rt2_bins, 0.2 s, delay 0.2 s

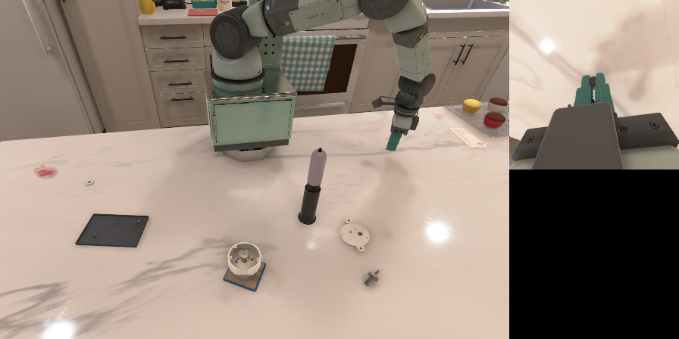R 139 473 44, 0 1 -100, 82 -58 0, 9. Camera 847 -150 596, -76 16 -63, 19 98 2

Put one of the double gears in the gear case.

0 148 119 134 128 126 99 255
